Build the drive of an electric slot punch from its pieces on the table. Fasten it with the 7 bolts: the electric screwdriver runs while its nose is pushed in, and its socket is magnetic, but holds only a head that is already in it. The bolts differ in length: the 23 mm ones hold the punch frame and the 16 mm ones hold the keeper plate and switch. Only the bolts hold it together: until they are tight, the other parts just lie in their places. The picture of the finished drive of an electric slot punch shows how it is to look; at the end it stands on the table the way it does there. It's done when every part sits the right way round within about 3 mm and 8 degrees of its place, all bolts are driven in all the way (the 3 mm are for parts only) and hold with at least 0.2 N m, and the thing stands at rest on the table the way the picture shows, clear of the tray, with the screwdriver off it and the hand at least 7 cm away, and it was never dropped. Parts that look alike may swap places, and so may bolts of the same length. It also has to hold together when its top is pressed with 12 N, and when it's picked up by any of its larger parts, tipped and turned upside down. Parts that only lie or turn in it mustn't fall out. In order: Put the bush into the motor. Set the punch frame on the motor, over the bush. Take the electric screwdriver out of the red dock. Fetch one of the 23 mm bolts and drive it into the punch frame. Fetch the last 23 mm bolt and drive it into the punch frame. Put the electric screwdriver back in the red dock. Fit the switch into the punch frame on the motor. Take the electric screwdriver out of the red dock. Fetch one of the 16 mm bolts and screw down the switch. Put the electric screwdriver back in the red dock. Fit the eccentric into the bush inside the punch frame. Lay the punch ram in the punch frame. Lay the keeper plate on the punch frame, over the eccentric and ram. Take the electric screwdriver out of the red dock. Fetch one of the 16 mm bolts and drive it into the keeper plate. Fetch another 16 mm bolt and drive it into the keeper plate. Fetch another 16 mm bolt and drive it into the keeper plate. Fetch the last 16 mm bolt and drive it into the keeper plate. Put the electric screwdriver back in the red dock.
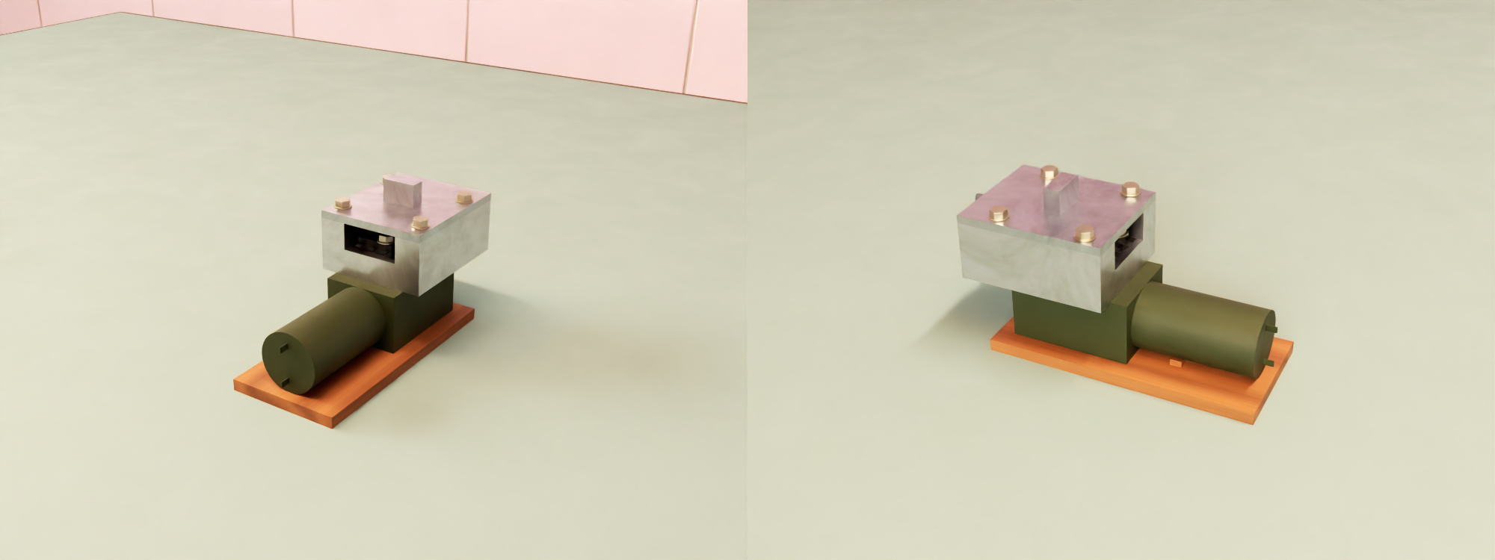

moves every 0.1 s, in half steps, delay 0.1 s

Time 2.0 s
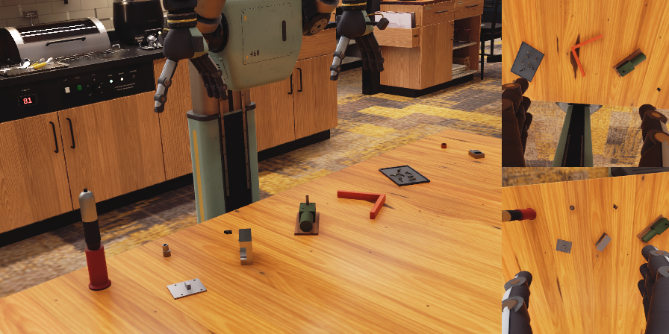C520 R460575575500600500576500565126t500425645i523574647m500574647r477574647e491493644 L558578648500600500424500435126t500576645i523426647m500426647r477426647e578491721

R500498504 L500498504
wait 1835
Li500495498r500495498
Li500485492r500485492
Li500483491r500483491
Li500478486r500478486
Li500484489r500484489
Li500490492r500490492
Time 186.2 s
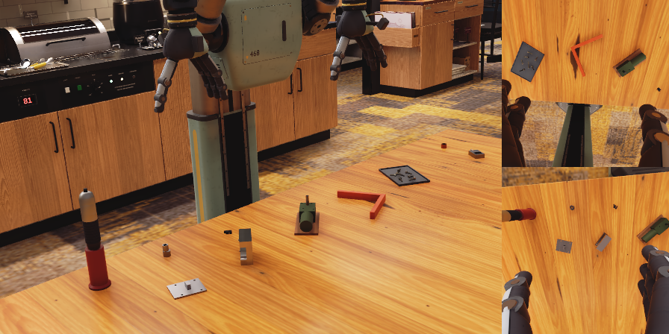C520 R460575575500600500576500565126t500425645i523574647m500574647r477574647e491493644 L558578648500600500424500435126t500576645i523407637m500426647r477407637e578491721

hold
hold
hold
Ri500505498r500505498
Ri500514493r500514493
Ri500523487r500523487
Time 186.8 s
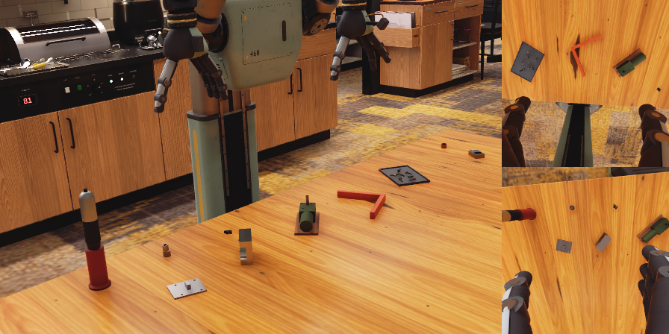C520 R460575575500600500576500565126t500425645i523575646m500574647r477575646e491493644 L558578648500600500424500435126t500576645i523398629m500426647r477398629e578491721

hold
Ri500513491r500513491
Ri500509493r500509493
hold
hold
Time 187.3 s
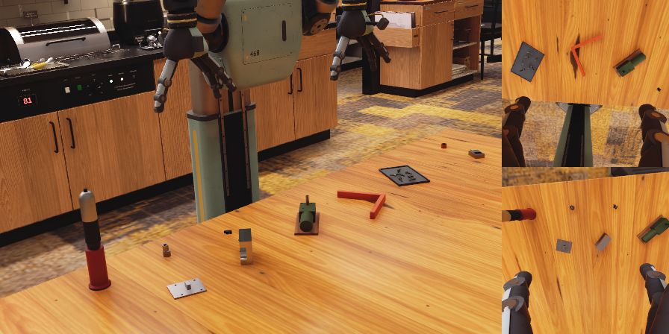C520 R460575575500600500576500565126t500424645i523599632m500574647r477599632e491493644 L558578648500600500424500435126t500576645i523398629m500426647r477398629e578491721

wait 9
Rt500501500
R498496501501498506500t500504500m500496500e503500501 L502496504500496500500
R496494497501494515500t500507500m500493500e506500504 L503494507500490500500t500499500m500501500
R492490493503490525500t500509500m500490500 L514496520500478500500t500496500m500504500
R489488492507488532500t500510500m500490500 L526502534500464500500t500493500m500508500
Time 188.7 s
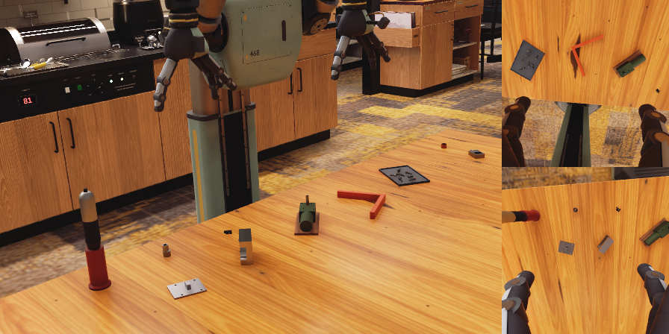C520 R460574575495600501575503566123t500429645i523603629m500569647r477603629e492493645 L558578648500600500426500432126t500575645i523398629m500426647r477398629e579491722

R488486488509484542500t500509500m500490500 L541518549498454501500t500491500m500509500
R481486485513482554500t500508499m500490499 L554536561500448500500t500490500m500510500
R481484485515482559500t500506499m500489499 L561546571500444500500t500491500m500510500
R481482485518484560500t500506500m500489500 L559546576500442500500t500492500m500511500
R480482485518488560500t500507500m500489500 L557546577500442500500t500494500m500511500
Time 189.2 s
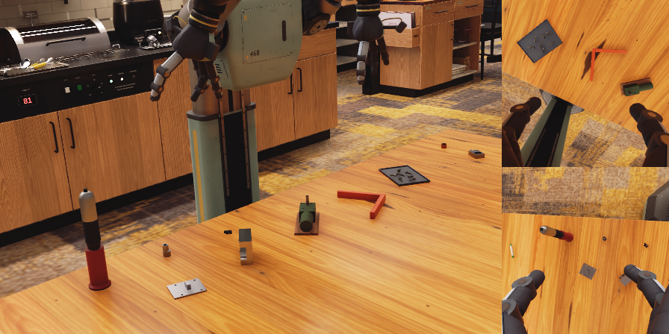C520 R454571570453588507557524578094t500441645i523603629m500553646r477603629e504505643 L571585661500600500463500407105t500563646i523398629m500440647r477398629e595496732

R482484486517490558500t500508500m500489500 L555550573500444500500t500494499m500511500e556532555
R487484486515490559500t500509500m500489500 L557552572502444499500t500493499m500511500
R491482486516492561500t500509500m500489500 L559552571502444499500t500492500m500511500
R497482488515496564500t500509500m500488500 L561552575500442500500t500492500m500511500
R504478489514498566500t500509500m500488500 L559550576500442500500t500491500m500512500
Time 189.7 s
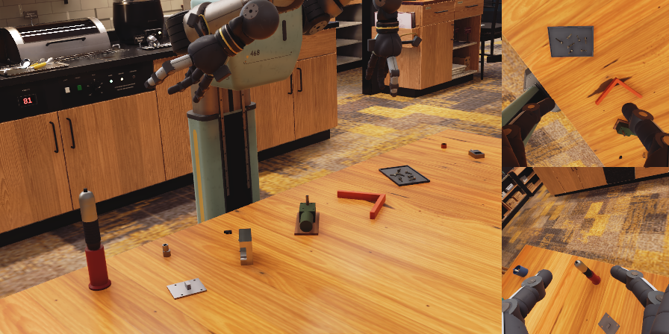C520 R450565566413547513532535588068t500451645i523603629m500536646r477603629e516530639 L587599681500600500517500401078t500553645i523398629m500457647r477398629e611506749

R511478495512498565500t500509500m500490500 L557550577502442499500t500491500m500512500e532542567
R514478497508498563500t500509500m500495500 L555550576502442499500t500491500m500512500
R521478501506500562500t500510500m500497500 L555544571499444498500t500491500m500505500
R529480504501500562500t500511499 L557542572499444498500t500491500m500505500
R535482508497500563500t500512499 L558546574502444499500t500490500m500504500e514544571
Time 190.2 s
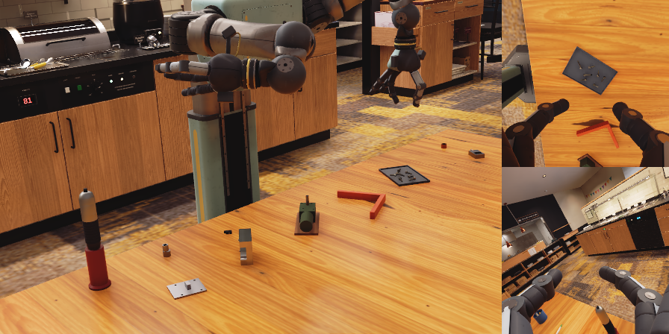C520 R454558564402489514508538592043t500464645i523603629m500524646r477603629e519561639 L603613701500600499567500425050t500541645i523398629m500473647r477398629e620519770

R536482509494500561500t500505499i500499501m500491498r500499501 L555548573502444499500t500489500
R534484510493500559500t500513496i500497503m500478492r500497503 L556548570502442499500t500488500
R534486510489500556500t500521492i500494505m500467484r500494505 L559550571500442500500t500495498i500501501m500509497r500501501
R537486513485498556500t500501501i500501499m500509503r500501499e455564491 L558550570499444498500t500487496i500505504m500521492r500505504e495546563
R542482518483498557500 L556552570501444497500t500497500i500499500m500498500r500499500
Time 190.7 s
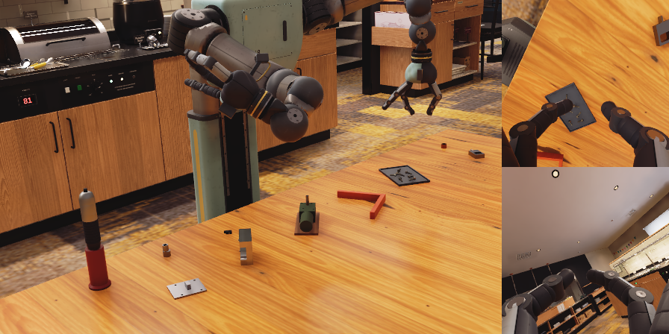C520 R465552566423438516485542590005t500481642i523600632m500503639r477600632e512588640 L620627722499600500596500472031t500528645i523398629m500479646r477398629e622533792

R542484518481496558500m500522508 L555552573502444499500
R540488518480494554500 L555550573500444500500
R544490521479492553500 L556550575499444498500e483556553
R546492522479490553500e434552492 L558550574501442497500e482554545
R544494523479488548500e426554489 L554550570502446499500
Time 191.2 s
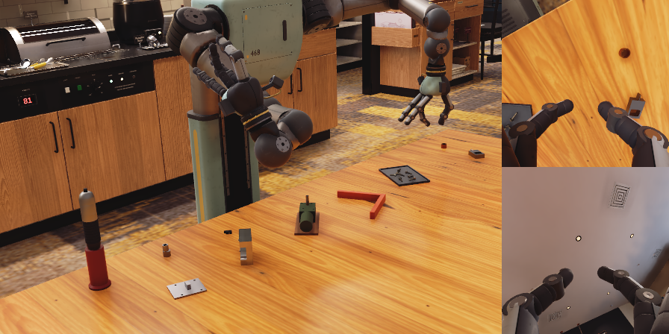C520 R479548571462412527458543580029t500476645i523602629m500523647r477602629e498603638 L637642741500600499597501526029t500525645i523397629m500478646r477397629e618548809

R543498519479486548500 L549550565500448500500
R541498520480486545500e429524481 L538546551501460497500
R540502523480486545500 L524544535501474497500
R542506526481484547500e425514479 L512530516499486498500
R545512529480480550500 L505518506499494498500
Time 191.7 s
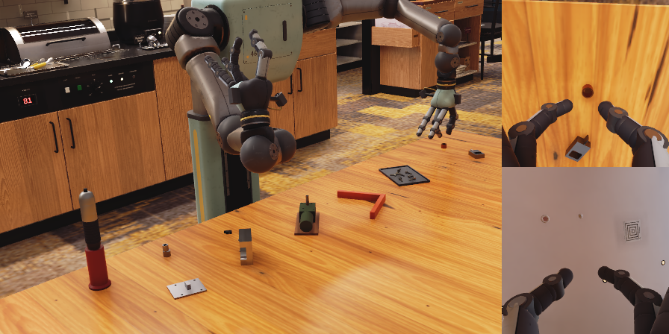C520 R493548578498410543431533565030t500476645i523602629m500523647r477602629e479613635 L649656757500600500578500563030t500525645i523397629m500477646r477397629e615554815

R544516532482480549500
R540518532482480546500 L497500499
R540524532486480545500e434490479 L497498499500500500500
R539524530488480544500 Le503504496
R538528533491478545500
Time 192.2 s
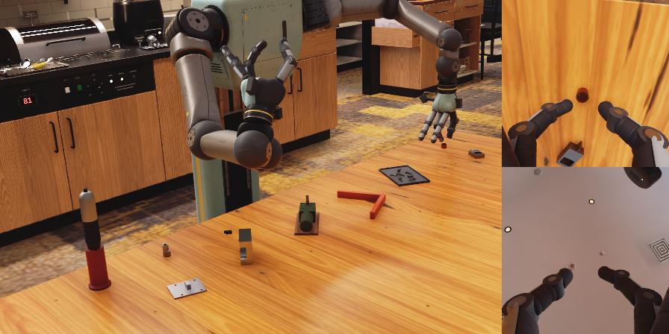C520 R507553586525424559411506546030t500476645i523602629m500523647r477602629e461613629 L650658758500600500576500565030t500525645i523397629m500477646r477397629e615554814

R538532537493478546500
R537534540495478545500
R533538540497480544500
R528540540500482542500
R528540540502482541500
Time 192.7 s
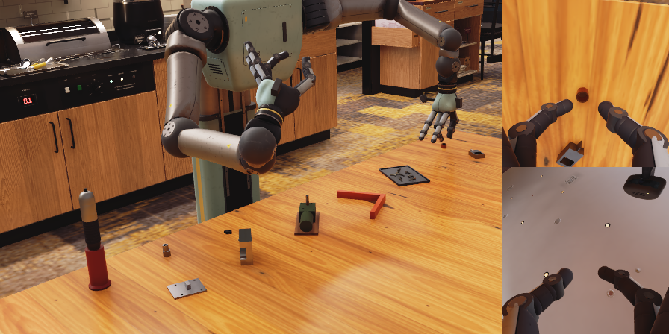C520 R518563597540441570409470527030t500476645i523602629m500523647r477602629e446609624 L650658757500600500576500565030t500525645i523397629m500477646r477397629e615555815

R526542541504484540500
R525546543505486542500
R523548547505488542500
R520550550508490543500
R519552549509492542500
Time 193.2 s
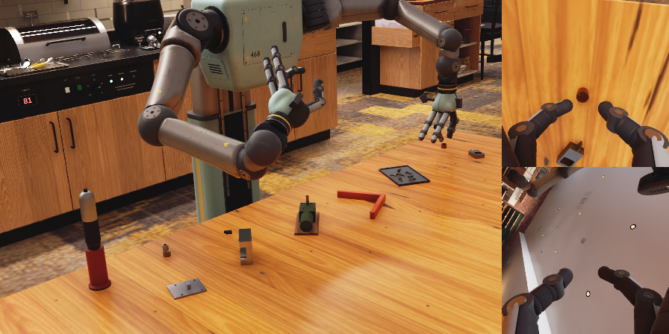C520 R526576608549456575425435512030t500476645i523602629m500523647r477602629e434598619 L650658757500600500576500565030t500525645i523397629m500477646r477397629e615555814

R520554546509496542500
R521556548508498540500
R516558552508502540500
R515556553508504539500
R513556554506506539500
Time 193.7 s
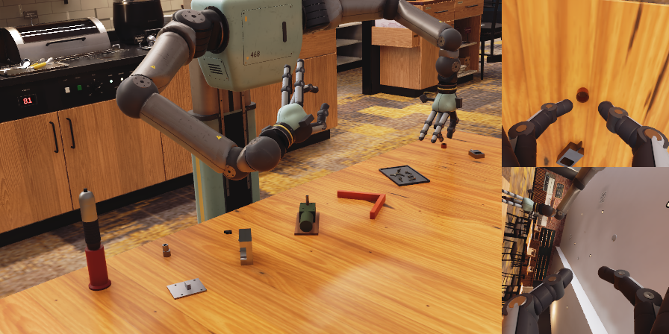C520 R533592622561470573455411501030t500476645i523602629m500523647r477602629e425578613 L650658757500600500576500565030t500525645i523397629m500477646r477397629e615555814

R511558555503506539500e487444495
R506556553502508537500 Le503500496
R499552549500508533500e487464500
R495546545499508530500 Le500506500
R495532531497506521500
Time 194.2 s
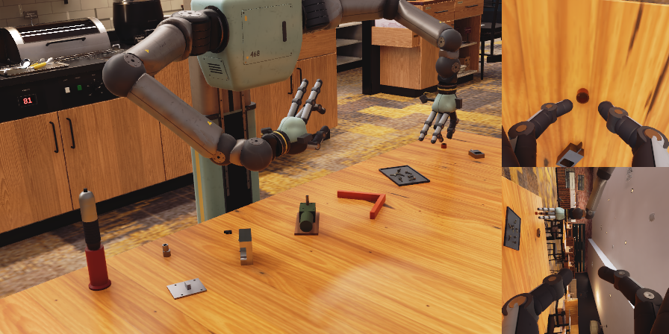C520 R535608636573490567488401498030t500476645i523602629m500523647r477602629e420566612 L650659758500600500576500565030t500525645i523397629m500477646r477397629e615555814

R494524521498504514500
R498508510499502507500
R499502503499500503500
hold
hold
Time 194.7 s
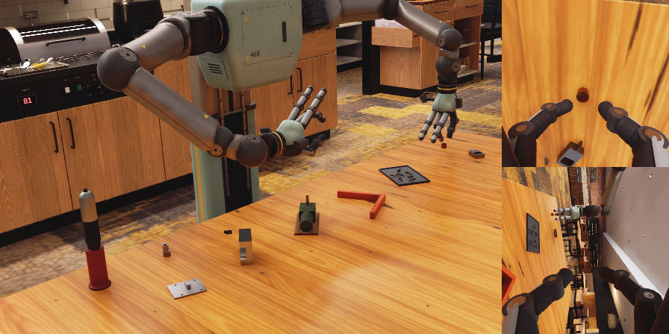C520 R535614641576500565500400500030t500476645i523602629m500523647r477602629e417563613 L650658757500600500576500565030t500525645i523397629m500477646r477397629e615555814

hold
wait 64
L496500502
L496504500
L493510499
L491514495
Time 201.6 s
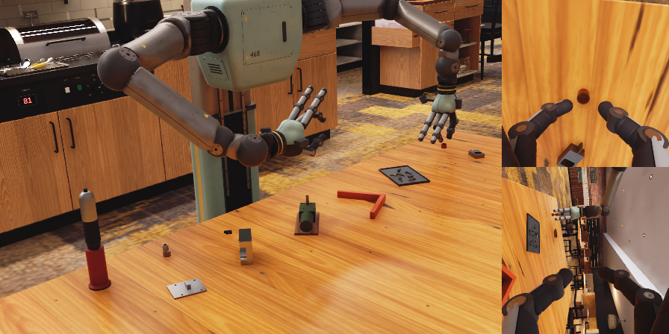C520 R535614641576500565500400500030t500476645i523602629m500523647r477602629e417563612 L649659757500600500576500565030t500525645i523397629m500477646r477397629e615555814

L491516495
L490516498
L494510501
L496504502
hold
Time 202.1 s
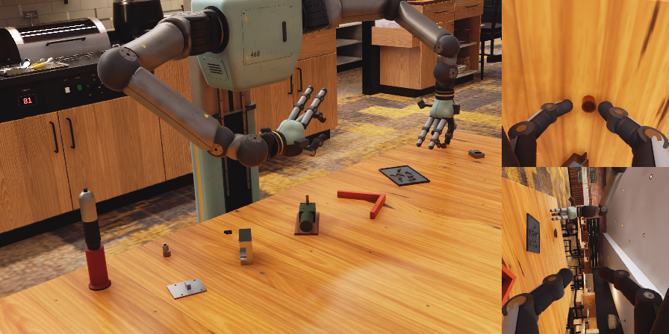C520 R535614641576500565500400500030t500476645i523602629m500523647r477602629e417563612 L648663757500600500576500565030t500525645i523397629m500477646r477397629e616555813

L498500501
Lt500497500m500502501
Lt500494500m500505501
Lt500491500m500508500
Lt500495500
Lt500494500m500506500
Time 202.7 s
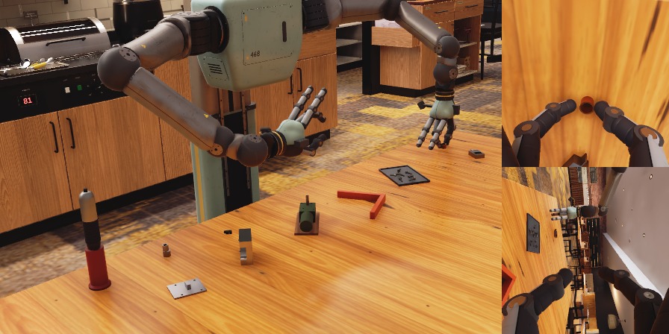C520 R535614641576500565500400500030t500476645i523602629m500523647r477602629e417563612 L648664757500600500576500565018t500519645i523397629m500483647r477397629e616556813

Lt500497499m500504499
Lt500492497i500504504m500513495r500504504
Lt500486494i500506505m500521490r500506505
Lt500485493i500506505m500523488r500506505
Lt500484493i500506505m500523489r500506505
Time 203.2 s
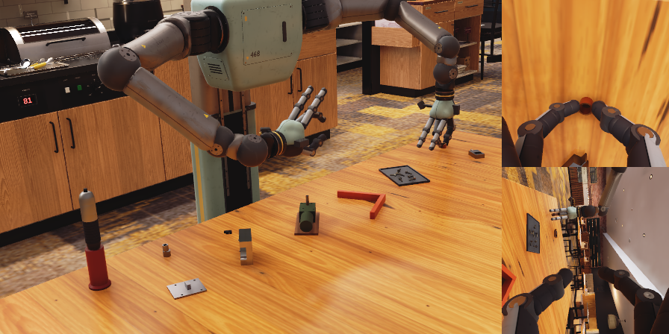C520 R535614641576500565500400500030t500476645i523602629m500523647r477602629e417563612 L648664757500600500576500565012t500516645i523402633m500486646r477402633e616556813

Li500506505r500506505
Li500507505r500507505
hold
hold
Li500504503r500504503
Li500505503r500505503
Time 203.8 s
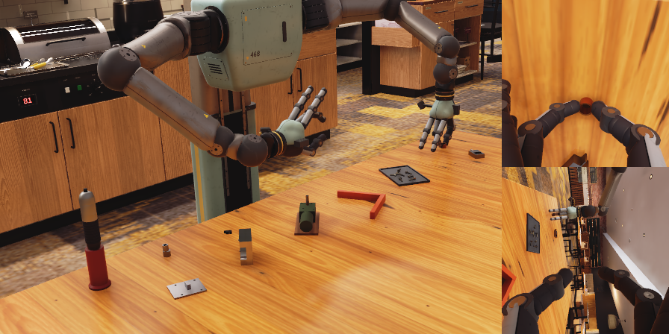C520 R535614641576500565500400500030t500476645i523602629m500523647r477602629e417563612 L648664757500600500576500565012t500516645i523410639m500486646r477410639e616556813

Li500503502r500503502
hold
Li500501500r500501500
Li500501500r500501500
Li500501500r500501500
Li500503501r500503501
Li500504502r500504502
Li500505502r500505502
Li500504502r500504502
Li500503501r500503501
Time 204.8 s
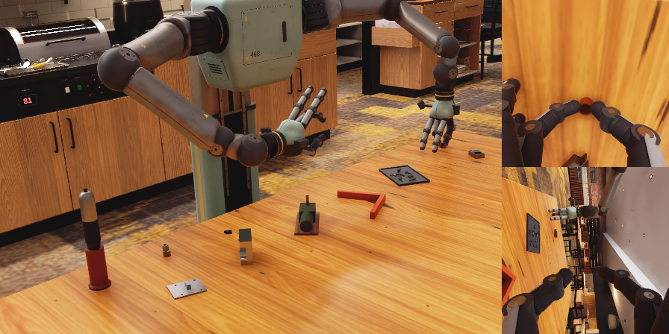C520 R535614641576500565500400500030t500476645i523602629m500523647r477602629e417563612 L648664757500600500576500565012t500516645i523420644m500486646r477420644e616556813

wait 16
Lm500522490
hold
hold
hold
hold
R500500504497500499500 L498492501497498504500
R506502508496500495500 L498484501495496507500
R515504517488500490500e512516497 L496470497488494512500
R525508524484500485500 L493458490483492519500
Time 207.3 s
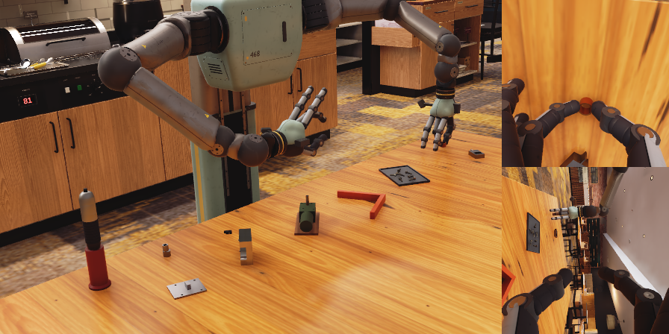C520 R536614642576500565499400501030t500476645i523602629m500523647r477602629e418563612 L647662757497600498575503566012t500516645i523422645m500486646r477422645e615556814

R530508530481500483500 L477454476480490527500
R534508533477502480500 L462456454477488531500
R536512534476502478500 L448464439476486534500
R536512534476500478500 L439470429477486536500e510490484
R534512533476500478500 L438472428477488536500
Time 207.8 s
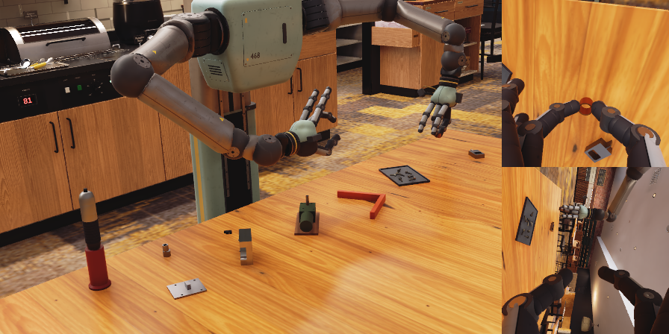C520 R545617650576499565482404521030t500476645i523602629m500523647r477602629e426568610 L639651747474594477563535570012t500516645i523422645m500486646r477422645e614557816

R533512531474502479500 L438472428477490536500
R534514533474502479500 L436470431478488537500
R533512535476502478500 L436468431480488536500
R534512534476502478500 L434468428481490538500
R535512532476502478500 L433472426479492539500
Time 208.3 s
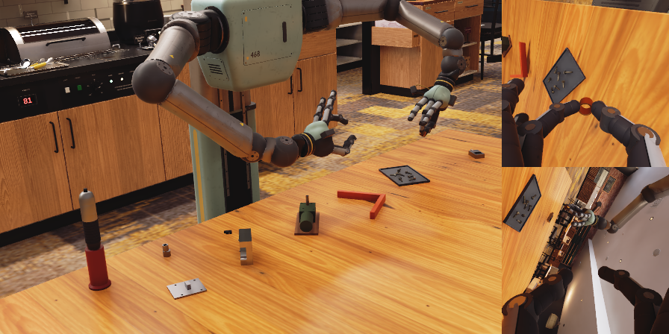C520 R555621659576499564463417542030t500476645i523602629m500523647r477602629e438571608 L622643726449574456538565566012t500516645i523422645m500486646r477422645e616556813

R535512532474502479500 L433474426479492539500
R534510533475502481500 L432474429481492538500
R533510535477502480500 L429474428482492540500
R532510533477500480500e551514504 L430476429482492540500
R529508528481500485500 L430476429482494540500
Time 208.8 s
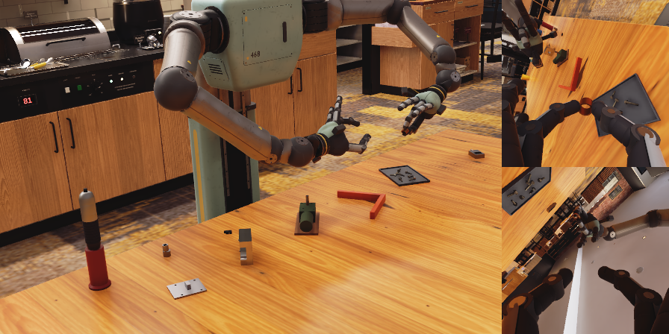C520 R565625668577499564449438560030t500476645i523602629m500523647r477602629e450576608 L604635706431542442505584554012t500516645i523422645m500486646r477422645e619559808

R527506524488502488500 L434474428482496540500
R521502521 L441478433483496537500e514544451
R516500515497500499500 L447480441484496532500
R512498510 L459484457489496523500
R505496506 L475490476494498514500t500484493
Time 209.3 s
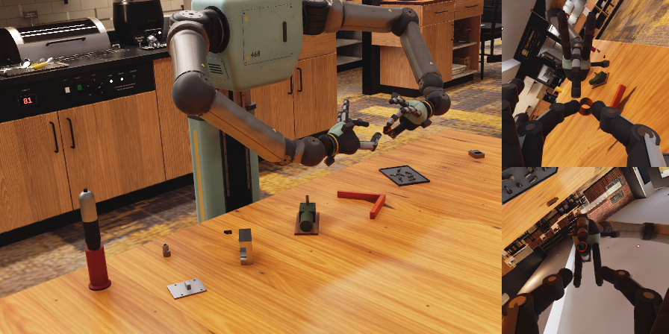C520 R573626674577498564444449566030t500476645i523602629m500523647r477602629e459579609 L588628687423507436474587541011t500516644i523422645m500486646r477422645e622569796

L488494490
L495498498499498503500
hold
hold
hold
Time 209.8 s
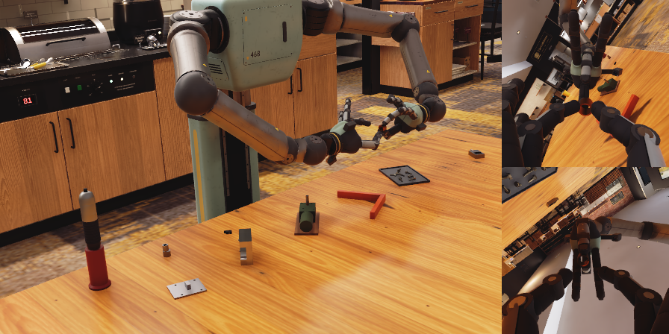C520 R574626675577499564444449566030t500476645i523602629m500523647r477602629e460579609 L585626684424500435467586538011t500516644i523422645m500486646r477422645e622573794

hold
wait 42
R502500504501502497500
R503500507
R511502513503502496500
R518504518505504496500
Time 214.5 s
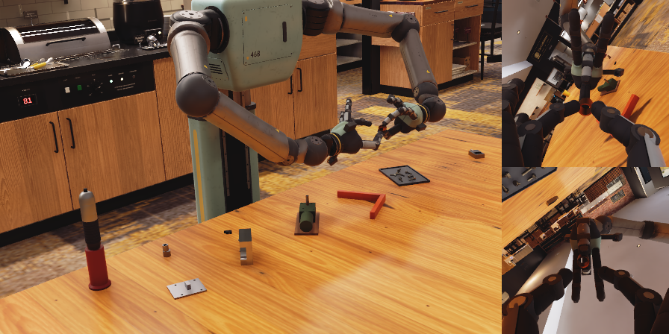C520 R575626676578497563444450566030t500476645i523602629m500523647r477602629e461580610 L585626684424500435467586538011t500516644i523422645m500486646r477422645e622573794

R519504520505504496500
R518502518503504496500e525516510
R511500513
R505500506
hold
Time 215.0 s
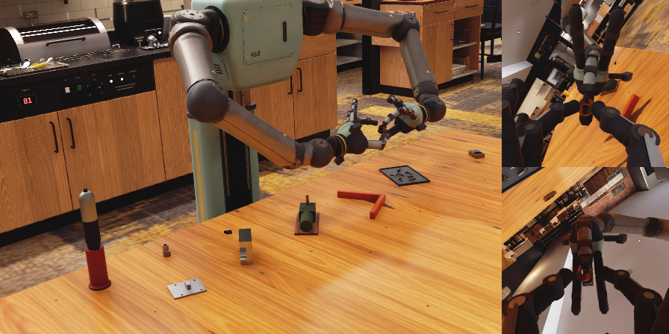C520 R580627680579493561445449566030t500476645i523602629m500523647r477602629e466585612 L585626684424500435467586538011t500516644i523422645m500486646r477422645e622573794

R498498501
Rt500501500
Rt500504500m500496500
Rt500507500m500492500
Rt500507500m500490500
Rm500495500
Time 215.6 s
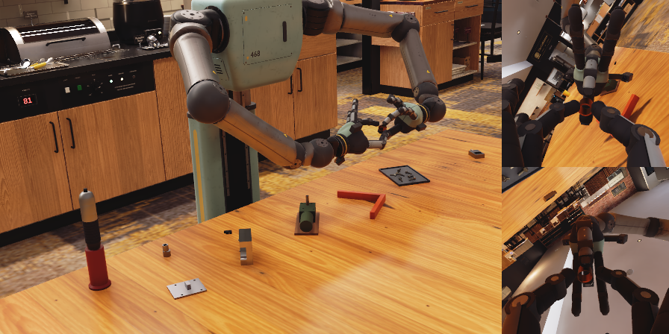C520 R580627680579493561445449566021t500480645i523602629m500518647r477602629e466585612 L585626684424500435467586538011t500516644i523422645m500486646r477422645e622573794

Rt500505500m500495500
Rt500503499m500494498r500499500
Rt500508497i500496503m500485494r500496503
Rt500514494i500494505m500477489r500494505
Rt500515493i500494505m500477488r500494505
Rt500516493i500494505m500476488r500494505
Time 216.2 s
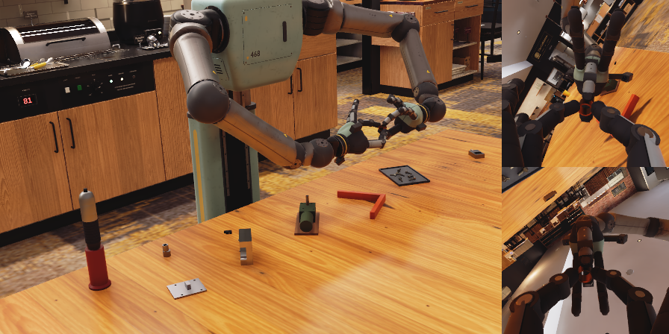C520 R580627680579493561445449566013t500483645i523599632m500513646r477599632e466585612 L585626684424500435467586538011t500515644i523422645m500486646r477422645e622573794

Ri500494505m500477489r500493505
Ri500493505r500493504
Ri500493504r500493504
Ri500496503r500493504
Ri500495503r500493504
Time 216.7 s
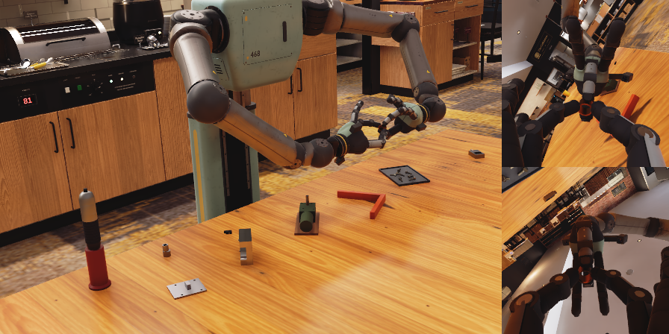C520 R580627680579493561445449566012t500484644i523589640m500513646r477589639e466585612 L585626684424500435467586538011t500515644i523422645m500486646r477422645e622573794

Ri500495503r500493504 Lt500492497m500512496
Ri500498501r500494503 Lt500501500m500501500
Ri500498501r500495502 Lm500499500
Lt500501500
Ri500498501 Lm500500499
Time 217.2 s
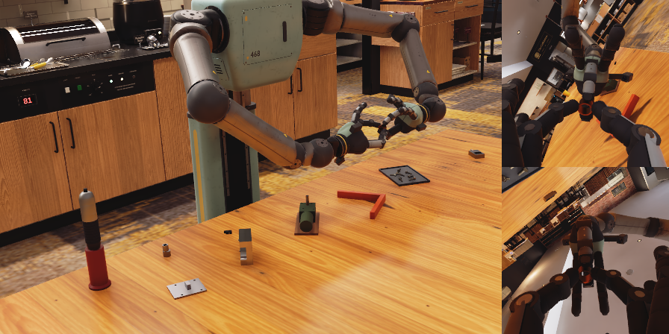C520 R580628680579493561445449566012t500484644i523585642m500513646r477579644e466585612 L585626684424500435467586538015t500517645i523422645m500484647r477422645e622573794

Lt500501500m500500499
Ri500498501 Lt500505500i500498499m500496500r500498499
Lt500508500i500488494m500492500r500488494
Lt500506500i500483491m500494500r500483491
Ri500499500 Li500484490r500484490
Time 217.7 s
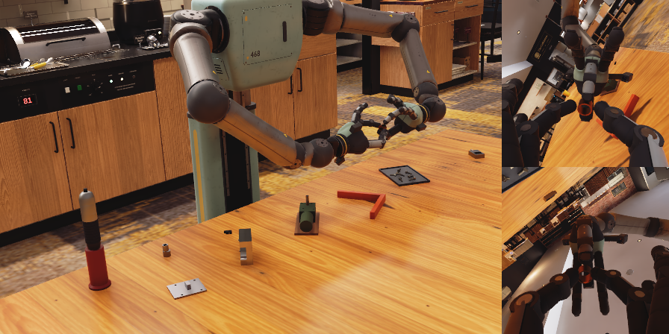C520 R580627680579493561445449566012t500484644i523582644m500513646r477578645e466585612 L585626684424500435467586538023t500521645i523419643m500480646r477419643e622573794

Li500489492r500489492
Ri500498500 Li500492493r500492493
Ri500497501 Li500494495r500494495
Ri500497501
L498498501
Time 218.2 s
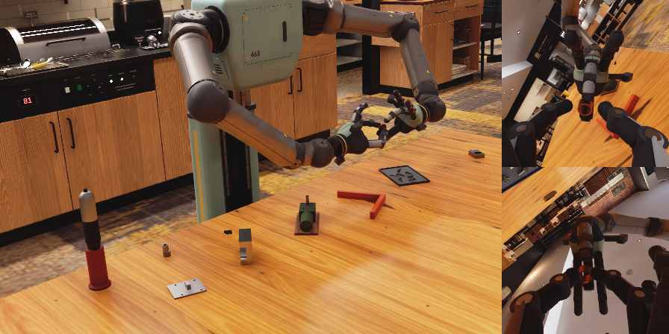C520 R580627680579493561445449566012t500484644i523579644m500513646r477577645e466585612 L585626684424500435467586538030t500524645i523400631m500477646r477400631e622573794

L502498504
L512498512
L525498524
L534498534
L542498542
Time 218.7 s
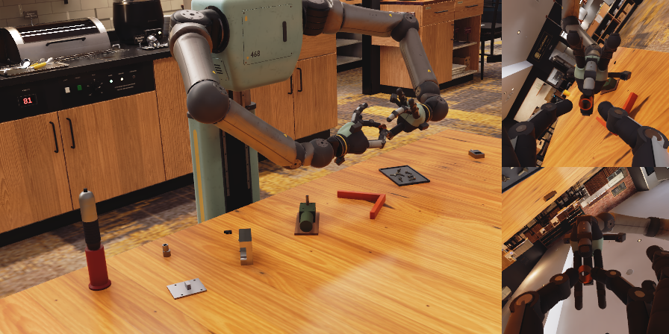C520 R580628680579493561445449566012t500484644i523578645m500513646r477577645e466585612 L588626687424500435467586538030t500524645i523398629m500477646r477398629e622572796

L539498534
L527498523
L512498512
hold
L498498501
